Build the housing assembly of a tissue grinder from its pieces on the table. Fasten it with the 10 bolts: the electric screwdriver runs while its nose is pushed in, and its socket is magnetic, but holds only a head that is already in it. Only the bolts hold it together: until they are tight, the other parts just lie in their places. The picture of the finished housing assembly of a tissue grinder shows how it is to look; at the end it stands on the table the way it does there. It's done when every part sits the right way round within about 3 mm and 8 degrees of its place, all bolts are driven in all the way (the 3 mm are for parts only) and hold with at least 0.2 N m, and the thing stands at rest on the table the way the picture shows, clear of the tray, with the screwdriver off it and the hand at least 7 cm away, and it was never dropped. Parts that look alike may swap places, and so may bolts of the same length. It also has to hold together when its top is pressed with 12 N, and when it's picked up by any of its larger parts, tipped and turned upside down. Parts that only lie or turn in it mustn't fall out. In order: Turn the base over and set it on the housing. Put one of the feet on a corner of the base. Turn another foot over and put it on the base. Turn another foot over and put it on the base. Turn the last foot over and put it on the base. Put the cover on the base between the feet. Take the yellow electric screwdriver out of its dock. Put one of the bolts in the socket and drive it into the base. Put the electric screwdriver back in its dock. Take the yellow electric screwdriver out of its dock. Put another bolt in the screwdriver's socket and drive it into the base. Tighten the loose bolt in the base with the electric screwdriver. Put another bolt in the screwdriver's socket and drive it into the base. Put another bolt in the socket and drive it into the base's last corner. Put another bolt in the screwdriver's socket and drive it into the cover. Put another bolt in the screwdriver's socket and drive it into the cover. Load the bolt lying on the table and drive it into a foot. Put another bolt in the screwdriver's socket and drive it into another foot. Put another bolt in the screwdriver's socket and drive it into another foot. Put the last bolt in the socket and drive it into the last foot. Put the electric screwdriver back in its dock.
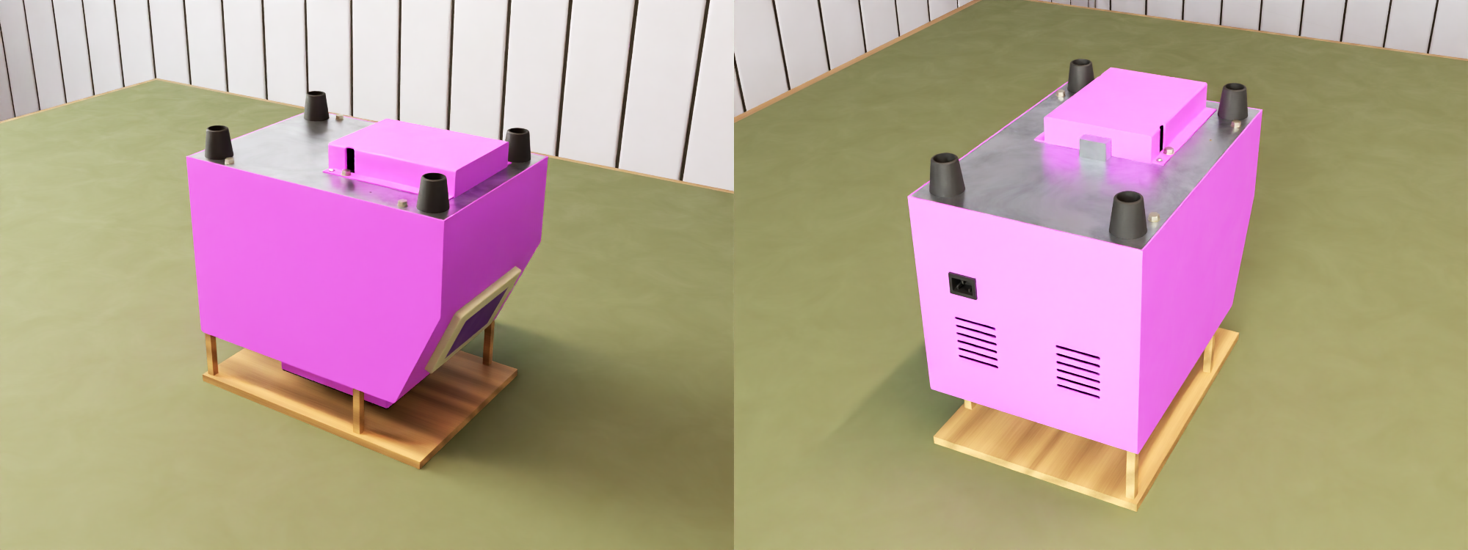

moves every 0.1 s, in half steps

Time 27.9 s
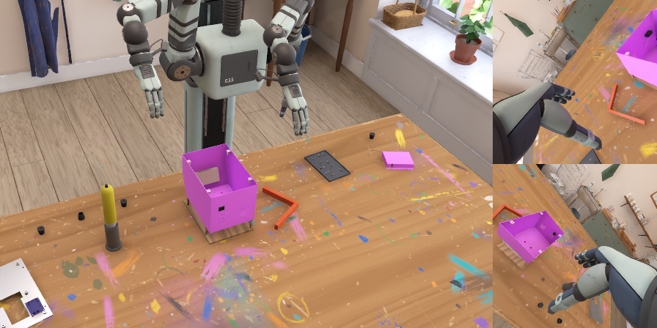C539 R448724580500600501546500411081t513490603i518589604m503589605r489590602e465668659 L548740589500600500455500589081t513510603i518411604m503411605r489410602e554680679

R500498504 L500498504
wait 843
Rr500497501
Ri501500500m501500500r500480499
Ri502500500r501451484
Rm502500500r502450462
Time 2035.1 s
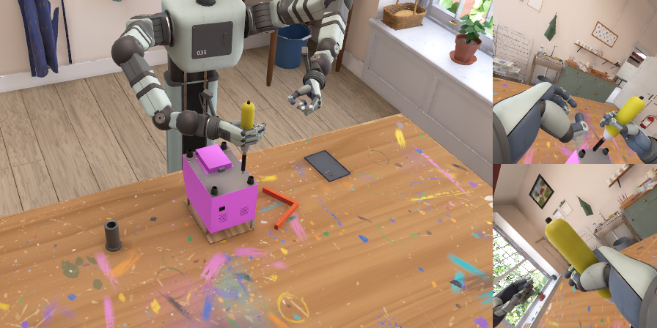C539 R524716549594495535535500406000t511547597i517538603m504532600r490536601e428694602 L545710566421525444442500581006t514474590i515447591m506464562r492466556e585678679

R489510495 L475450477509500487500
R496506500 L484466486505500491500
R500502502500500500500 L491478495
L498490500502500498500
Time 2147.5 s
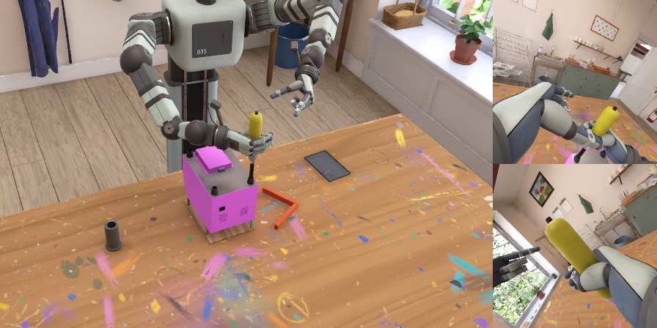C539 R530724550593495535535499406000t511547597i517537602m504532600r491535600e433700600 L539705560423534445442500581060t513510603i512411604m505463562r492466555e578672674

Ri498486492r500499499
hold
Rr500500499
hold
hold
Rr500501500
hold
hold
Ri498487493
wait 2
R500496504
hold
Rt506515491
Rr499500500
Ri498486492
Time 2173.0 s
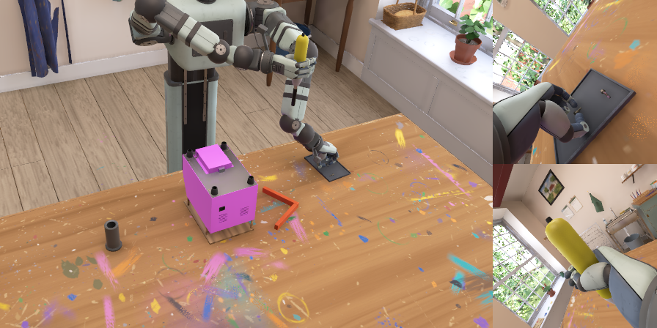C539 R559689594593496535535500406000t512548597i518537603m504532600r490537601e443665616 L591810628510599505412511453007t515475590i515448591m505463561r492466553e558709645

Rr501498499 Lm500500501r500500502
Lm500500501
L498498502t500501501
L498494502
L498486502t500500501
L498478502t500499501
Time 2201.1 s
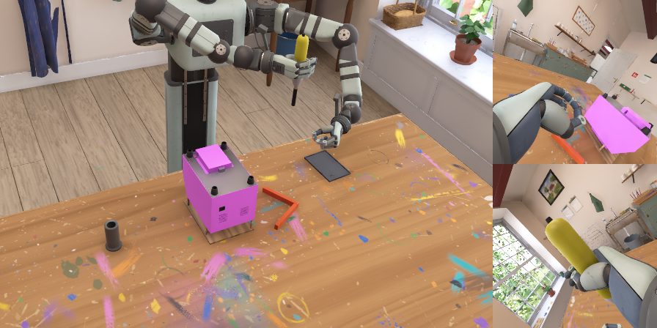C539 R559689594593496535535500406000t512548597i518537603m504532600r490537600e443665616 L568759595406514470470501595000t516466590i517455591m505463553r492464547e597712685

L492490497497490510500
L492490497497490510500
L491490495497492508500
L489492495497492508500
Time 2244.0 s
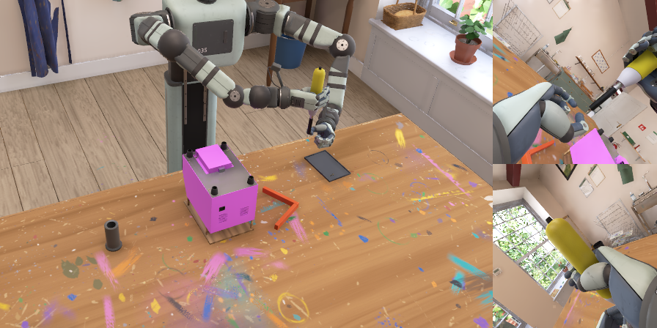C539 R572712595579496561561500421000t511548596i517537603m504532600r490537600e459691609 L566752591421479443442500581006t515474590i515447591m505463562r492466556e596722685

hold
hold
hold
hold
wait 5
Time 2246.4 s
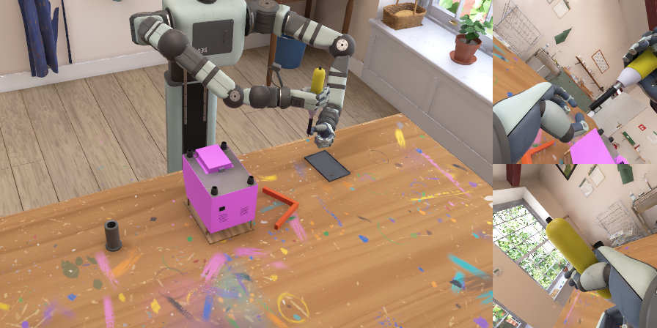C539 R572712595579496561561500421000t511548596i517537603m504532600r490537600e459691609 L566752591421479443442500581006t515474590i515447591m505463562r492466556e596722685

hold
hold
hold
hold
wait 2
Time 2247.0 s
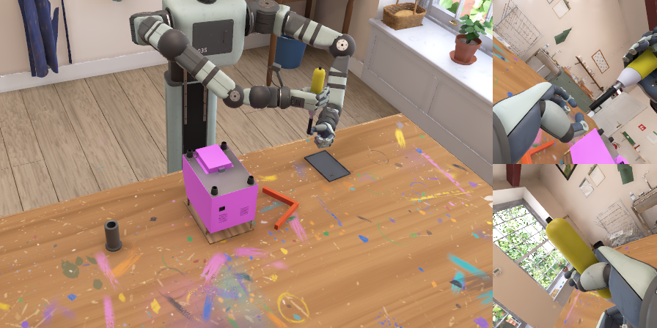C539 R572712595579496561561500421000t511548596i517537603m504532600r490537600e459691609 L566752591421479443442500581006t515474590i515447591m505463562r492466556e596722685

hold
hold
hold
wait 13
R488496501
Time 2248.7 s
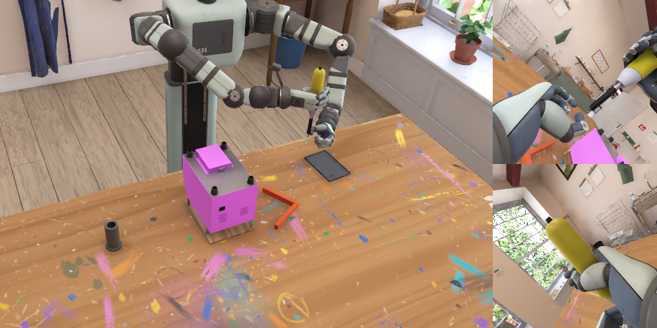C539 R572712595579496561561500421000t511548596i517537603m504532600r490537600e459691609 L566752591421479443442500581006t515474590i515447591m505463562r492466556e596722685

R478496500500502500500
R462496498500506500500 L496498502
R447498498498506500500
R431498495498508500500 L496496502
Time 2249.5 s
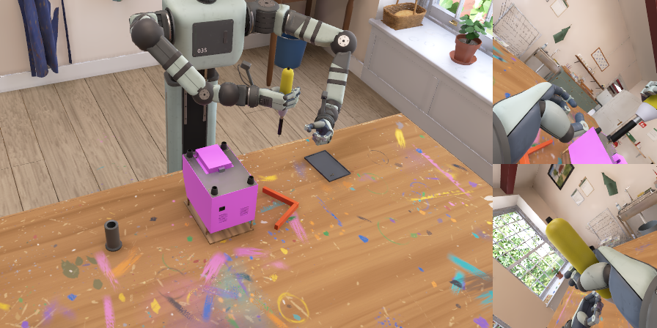C539 R548713592585496552552500415000t511548596i517537603m504532600r490537600e439682606 L564748591419482444443500582006t515474590i515447591m505463562r492466556e597717686

R417500495498508500500 L451440507510510485500
R415500495498508500500e430498500 L445430508512510481500
R415502495500508500500 L441426508512510479500
R415500495500510502500 L440424506512510479500
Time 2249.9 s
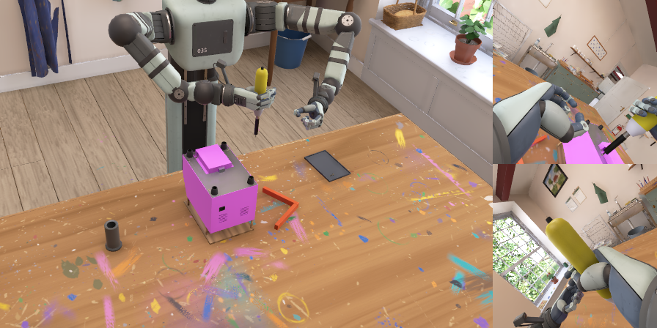C539 R531714591589496546546500411000t511548596i517537603m504532600r490537600e424680606 L552735592414497449449500586006t515474590i515447591m505463562r492466556e599702691

R417500495498510502500 L440426506512512481500
R419502495498508500500 L438424507510512481500
R421502494500508500500 L438424507510512479500
R429504494500508500500 L440424504510510479500
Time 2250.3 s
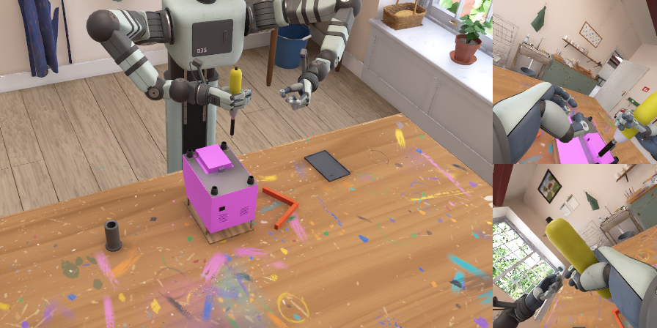C539 R513715589592496539539500408000t511548596i517537603m504532600r490537600e408680610 L539720593411514457456500590006t515474590i515447591m505463562r492466556e596686695

R437506497500506500500 L440424506510510479500
R456510499500504502500 L447432508508510481500e468436503
R472510501498504502500 L454442507506508483500
R488510501 L468456505505506487500
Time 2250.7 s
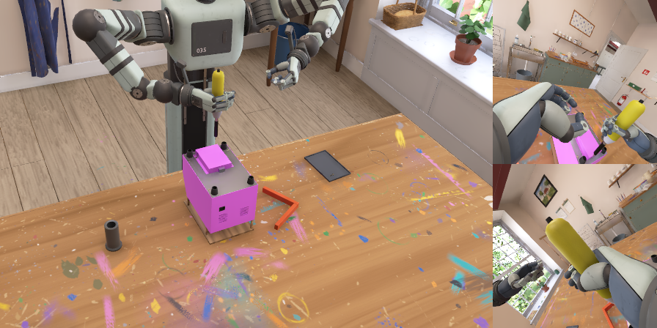C539 R503717587594496535535500406000t511548596i517537603m504532600r490537600e400681612 L528706594411530464463500593006t515474590i515447591m505463562r492466556e589671696

R496510502 L480470504503504492500
R500504502 L490484503
hold
L498498504
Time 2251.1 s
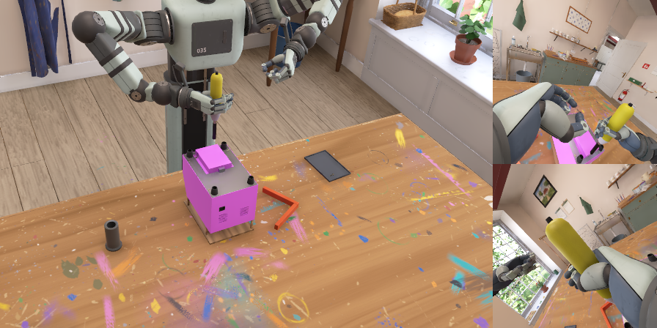C539 R502718587594496535535500406000t511548596i517537603m504532600r490537600e400682612 L525702595412533466464500593006t515474590i515447591m505463562r492466556e586667696

hold
hold
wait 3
Lt500501502i499498503
Lt500508509i498489510
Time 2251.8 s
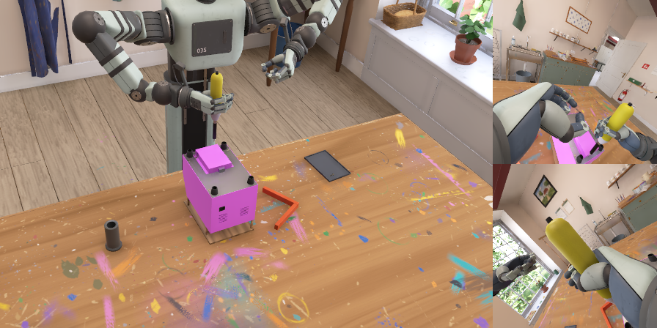C539 R503718587594496535535500406000t511548596i517537603m504532600r490537600e400682612 L525702595412533466464500593008t515475591i514445594m505463562r492466556e586667696

Lt500520514i497476513
Lt501529511i499473509
Lt499526504i501479502
Lt498516500i501488499
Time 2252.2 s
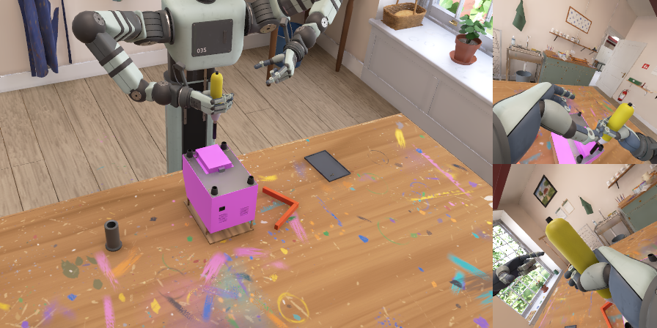C539 R503718587594496535535500406000t511548596i517537603m504532600r490537600e400682612 L525702595412533466464500593050t515502605i512417605m505463562r492466556e586667696

Lt498508499
hold
hold
hold
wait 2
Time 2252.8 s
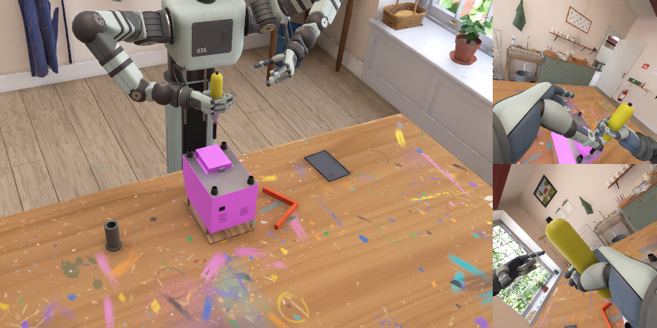C539 R503718587594496535535500406000t511548596i517537603m504532600r490537600e400682612 L525702595412533466464500593060t513510603i513413605m505463562r492466556e586667696

hold
hold
hold
hold
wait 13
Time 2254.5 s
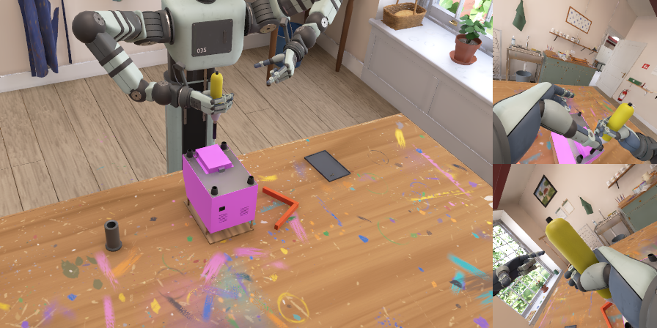C539 R503718587594496535535500406000t511548596i517537603m504532600r490537600e400682612 L525702595412533466464500593060t513510603i513413605m505463562r492466556e586667696

hold
hold
hold
hold
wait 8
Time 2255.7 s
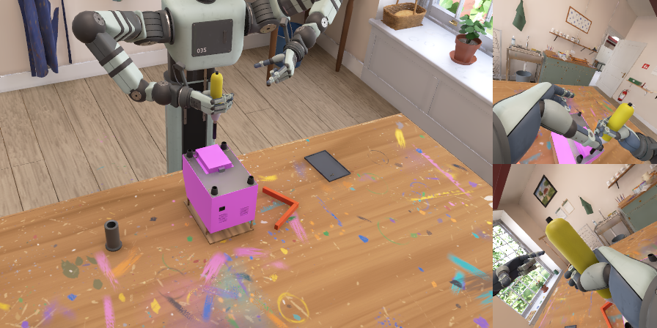C539 R503718587594496535535500406000t511548596i517537603m504532600r490537600e400682612 L525702595412533466464500593060t513510603i513413605m505463562r492466556e586667696

hold
hold
hold
hold
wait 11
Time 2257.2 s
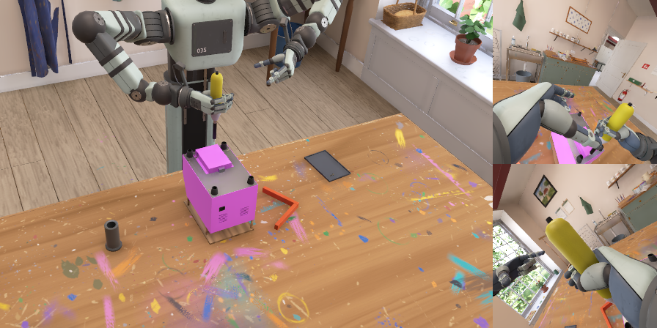C539 R503718587594496535535500406000t511548596i517537603m504532600r490537600e400682612 L525702595412533466464500593060t513510603i513413605m505463562r492466556e586667696

hold
hold
hold
hold
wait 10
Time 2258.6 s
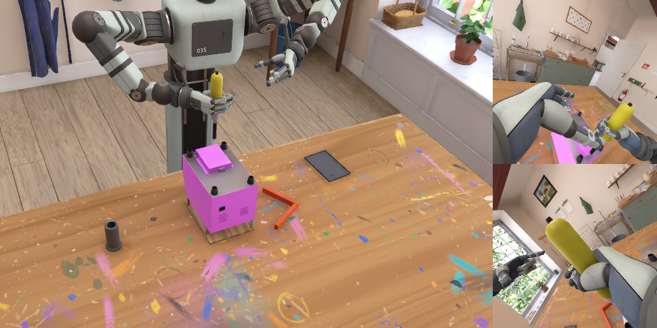C539 R503718587594496535535500406000t511548596i517537603m504532600r490537600e400682612 L525702595412533466464500593060t513510603i513413605m505463562r492466556e586667696

hold
hold
hold
hold
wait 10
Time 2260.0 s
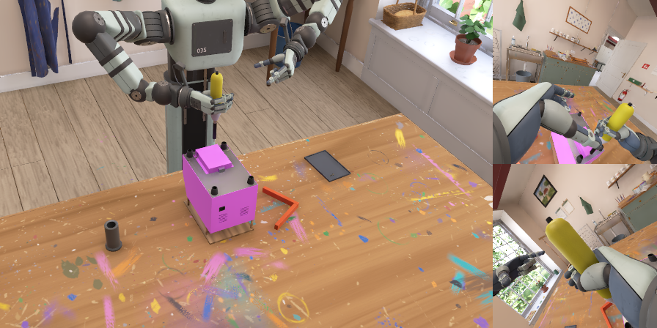C539 R503718587594496535535500406000t511548596i517537603m504532600r490537600e400682612 L525702595412533466464500593060t513510603i513413605m505463562r492466556e586667696

hold
hold
hold
hold
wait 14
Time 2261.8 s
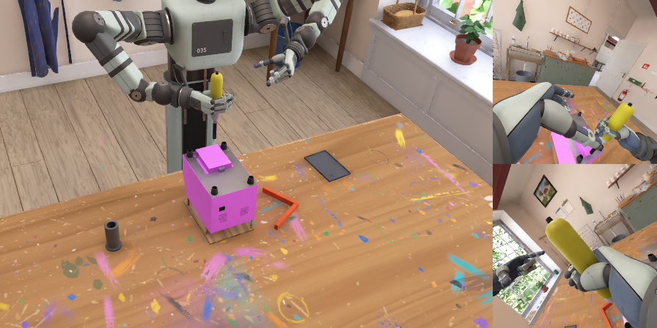C539 R503718587594496535535500406000t511548596i517537603m504532600r490537600e400682612 L525702595412533466464500593060t513510603i513413605m505463562r492466556e586667696

hold
hold
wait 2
R504498504
R511500505
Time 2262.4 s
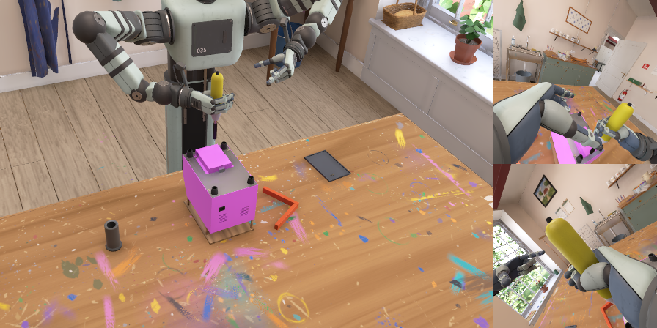C539 R503718587594496535535500406000t511548596i517537603m504532600r490537600e400682612 L525702595412533466464500593060t513510603i513413605m505463562r492466556e586667696

R519500508
R525500509
R527502509
R523506508
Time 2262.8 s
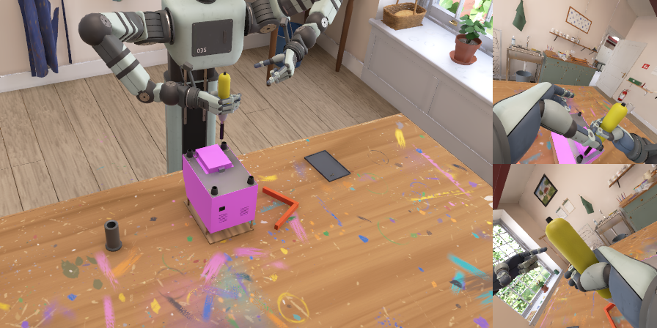C539 R509719589594496535535500406000t511548596i517537603m504532600r490537600e404683610 L525702595412533466464500593060t513510603i513413605m505463562r492466556e586667696

R515510506
R507512505
R500510504
R498506502
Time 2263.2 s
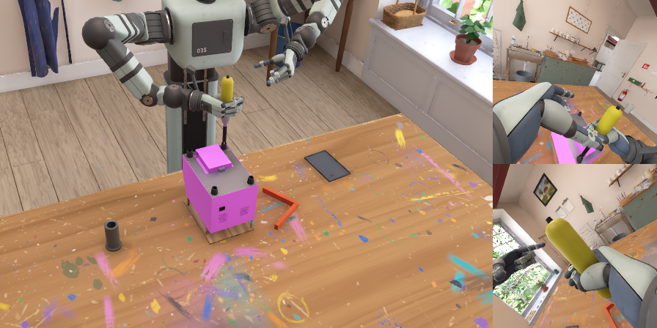C539 R510722589594496535535500406000t511548596i517537603m504532600r490537600e407685608 L525702595412533466464500593060t513510603i513413605m505463562r492466556e586667696

R498504502
hold
R500500504
hold
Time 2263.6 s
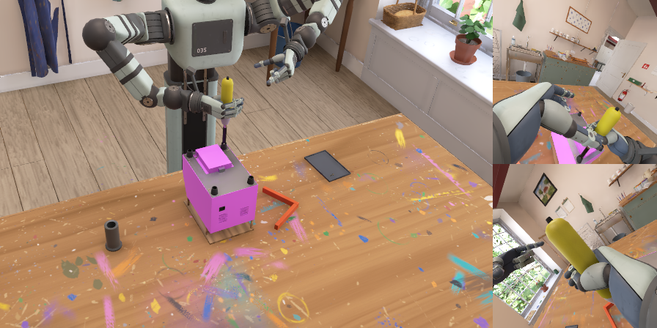C539 R510723589594496535535500406000t511548596i517537603m504532600r490537600e407685607 L525702595412533466464500593060t513510603i513413605m505463562r492466556e586667696

R498498502
R498498502
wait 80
R500500502
hold
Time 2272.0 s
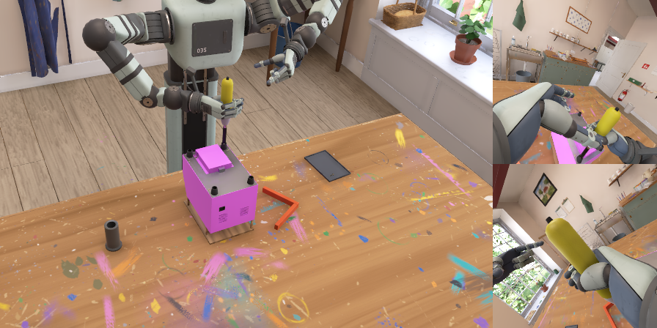C539 R510723589594496535535500406000t511548596i517537603m504532600r490537600e407686607 L525702595412533466464500593060t513510603i513413605m505463562r492466556e586667696

R498500504
R498500504
hold
R500500502
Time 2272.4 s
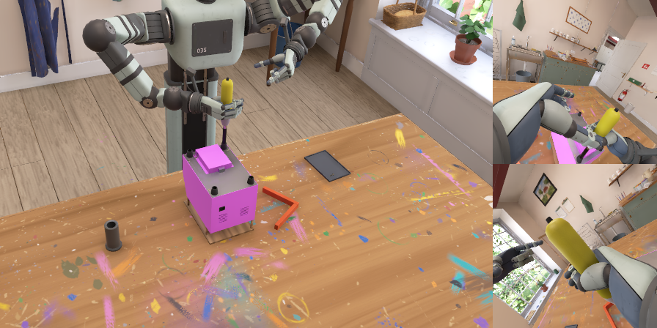C539 R510724589594496535535500406000t511548596i517537603m504532600r490537600e407686607 L525702595412533466464500593060t513510603i513413605m505463562r492466556e586667696

R500500502
R500500500
hold
R500500502
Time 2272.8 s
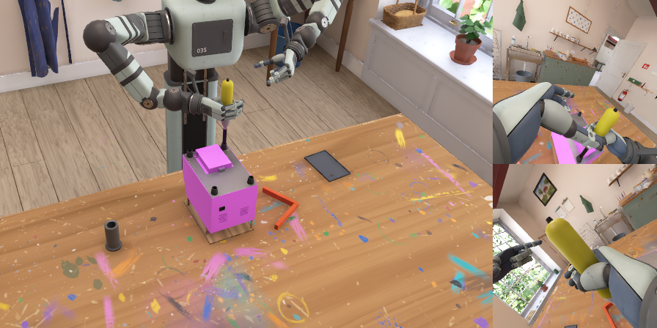C539 R510724589594496535535500406000t511548596i517537603m504532600r490537600e408686607 L525702595412533466464500593060t513510603i513413605m505463562r492466556e586667696

R498500504
R499498506
R499498506
R499498506
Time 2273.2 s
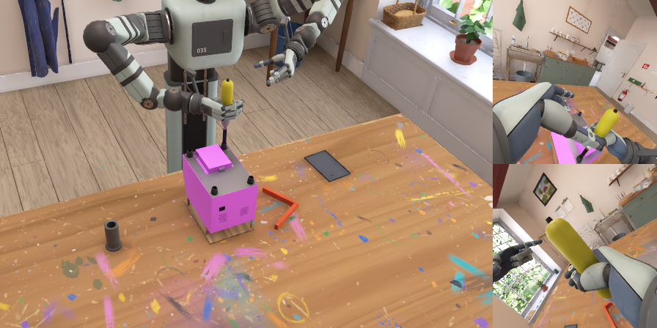C539 R510724589594496535535500406000t511548596i517537603m504532600r490537600e408687607 L525702595412533466464500593060t513510603i513413605m505463562r492466556e586667696

R499500506
hold
R498498502
R500498500
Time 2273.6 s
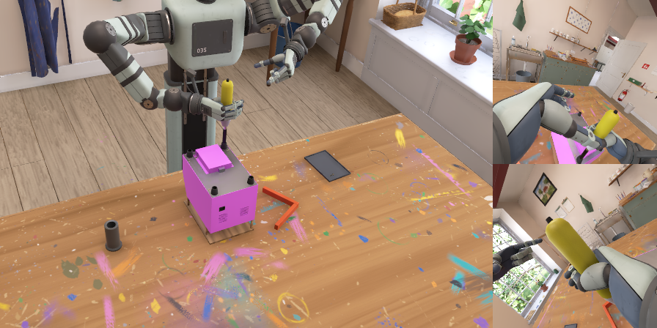C539 R510725589594496535535500406000t511548596i517537603m504532600r490537600e408687607 L525702595412533466464500593060t513510603i513413605m505463562r492466556e586667696

R500500498
R500500498
hold
R500498502
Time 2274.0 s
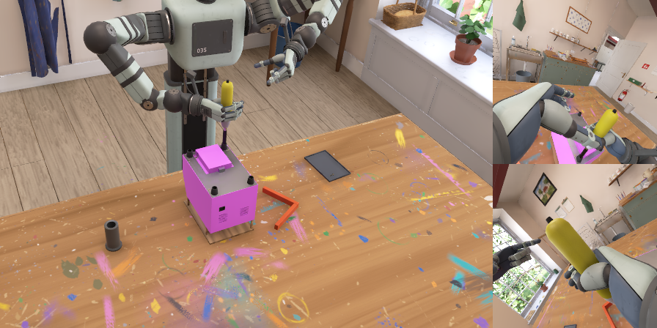C539 R510725589594496535535500406000t511548596i517537603m504532600r490537600e408687607 L525702595412533466464500593060t513510603i513413605m505463562r492466556e586667696

R498500504
hold
R497500506
R497500506
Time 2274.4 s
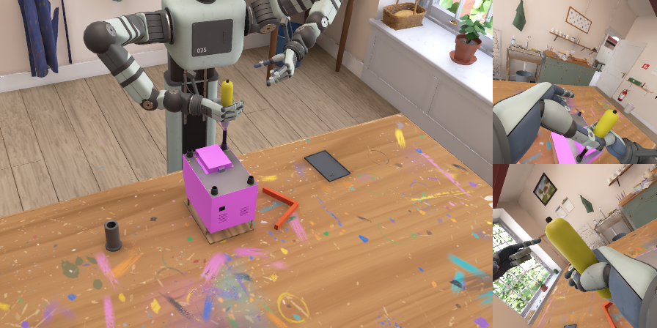C539 R510725589594496535535499406000t511548596i517537603m504532600r490537600e408687607 L525702595412533466464500593060t513510603i513413605m505463562r492466556e586667696

R497498506
hold
R498498500
R500498498
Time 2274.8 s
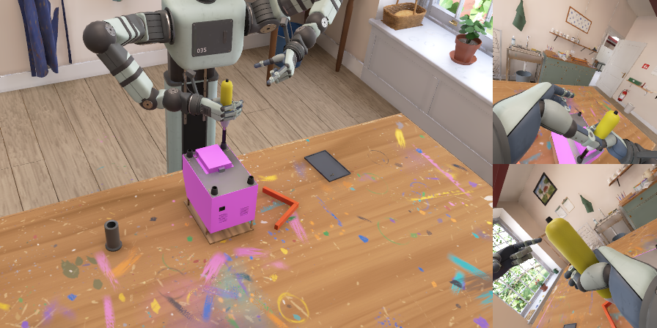C539 R510725589594497535535499406000t511548596i517537603m504532600r490537600e408687607 L525702595412533466464500593060t513510603i513413605m505463562r492466556e586667696

R500498498
hold
R500496500
hold
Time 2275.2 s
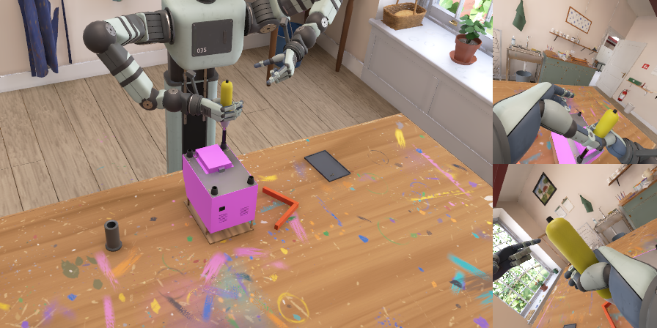C539 R510725589594497535535500406000t511548596i517537603m504532600r490537600e408687607 L525702595412533466464500593060t513510603i513413605m505463562r492466556e586667696

R500498504
R501498506
hold
hold
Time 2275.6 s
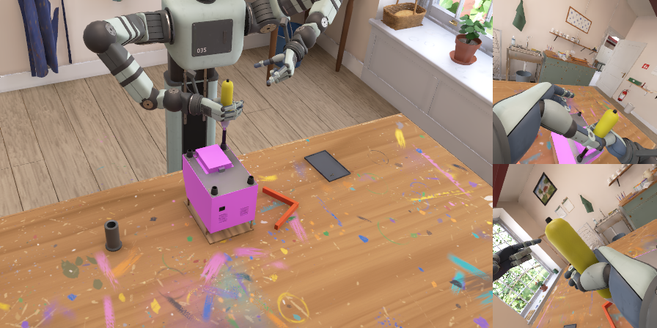C539 R510725589594497535535499406000t511548596i517537603m504532600r490537600e408687607 L525702595412533466464500593060t513510603i513413605m505463562r492466556e586667696

hold
hold
hold
hold
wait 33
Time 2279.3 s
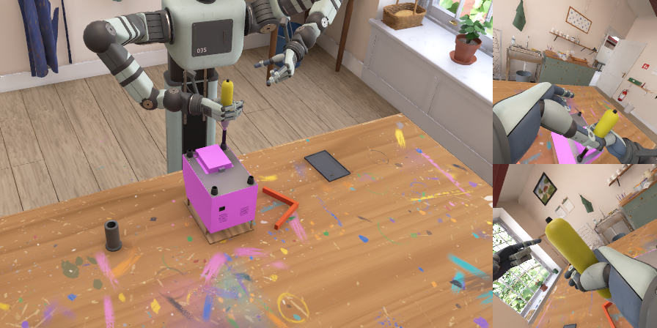C539 R510725589594497535535499406000t511548596i517537603m504532600r490537600e408687607 L525702595412533466464500593060t513510603i513413605m505463562r492466556e586667696

hold
hold
hold
hold
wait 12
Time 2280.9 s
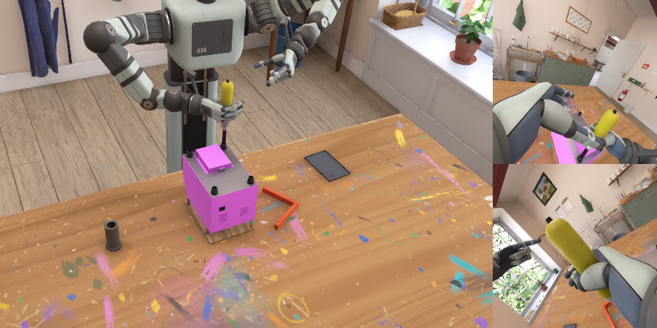C539 R510725589594497535535500406000t511548596i517537603m504532600r490537600e408687607 L525702595412533466464500593060t513510603i513413605m505463562r492466556e586667696

hold
R498498504500500500500
hold
hold
R500498502
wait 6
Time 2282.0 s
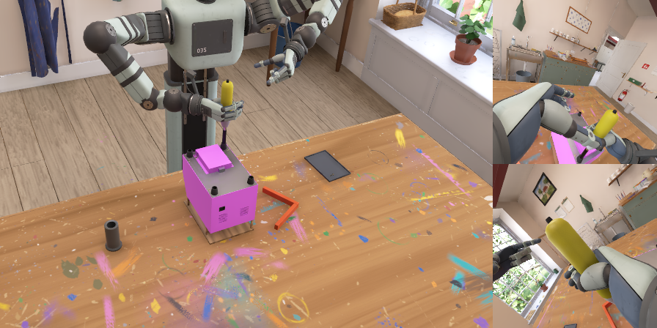C539 R510725589594496535535500406000t511548596i517537603m504532600r490537600e408687607 L525702595412533466464500593060t513510603i513413605m505463562r492466556e586667696

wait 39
R498496502
hold
R500494504
hold
R501494506
hold
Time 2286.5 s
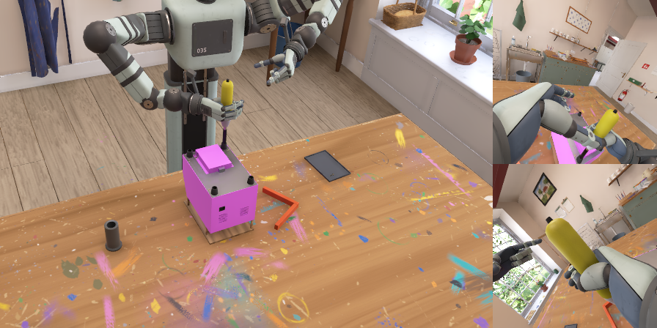C539 R510725589594496535535500406000t511548596i517537603m504532600r490537600e408687607 L525702595412533466464500593060t513510603i513413605m505463562r492466556e586667696

hold
hold
R498498502
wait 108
R498498502
hold
R498500502
hold
